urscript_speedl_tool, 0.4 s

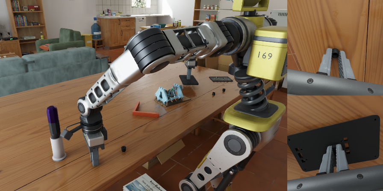R 307 460 1437, -1 100 -1, 1 1 100, 7. L -162 500 625, -1 100 0, -43 0 90, 16. Base. Camera 520, 0 38 92, 100 -1 0

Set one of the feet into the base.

speedl(in_tool([0.084, -0.153, -0.102, 0.09, 0.01, 0.61]), a=5) # right
rq_move(255) # right
speedl(in_tool([0.000, 0.000, 0.000, 0.00, 0.00, 0.00]), a=5) # left
rq_move(230) # left
set_base([0.000, 0.000, 0.000])
